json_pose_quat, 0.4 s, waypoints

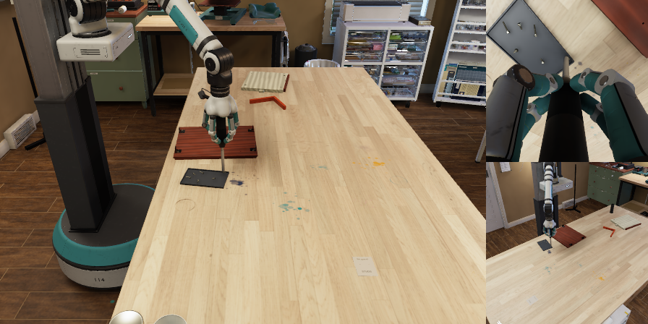R 588 -410 903, 0 1 -100, 98 -20 0, 25, tips 0 -21 145, 18 -5 146, 11 16 146, -13 18 146, -22 -7 146. Base. Camera 683 -1569 1505, -2 86 -52, 100 2 0
{"arm": {"position": [0.588, -0.410, 0.903], "rotation": [0.001, -0.774, -0.634, -0.004], "gripper": 0.025, "thumb": [0.000, -0.021, 0.145], "index": [0.018, -0.005, 0.146], "middle": [0.011, 0.016, 0.146], "ring": [-0.013, 0.018, 0.146], "little": [-0.022, -0.007, 0.146]}, "base": [0.000, 0.000, 0.000]}

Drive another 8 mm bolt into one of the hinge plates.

{"arm": {"position": [0.550, -0.417, 0.909], "rotation": [-0.044, -0.853, -0.505, -0.125], "gripper": 0.011, "thumb": [-0.003, 0.003, 0.130], "index": [-0.012, 0.004, 0.125], "middle": [-0.011, -0.010, 0.120], "ring": [0.006, -0.015, 0.119], "little": [0.013, 0.010, 0.119]}}
